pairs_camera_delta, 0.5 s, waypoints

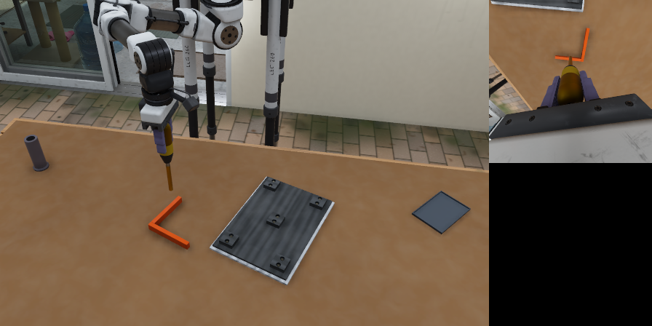R -191 -49 1049, -1 77 64, -22 62 -75, 35. Base. Camera 1671, 1 -77 -64

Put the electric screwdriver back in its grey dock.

position x=-174 y=-71 z=+54 rotation rx=+0.5 ry=+0.0 rz=+0.0 grip=-34 | base forward=+0 left=+0 turn_left=+0.0
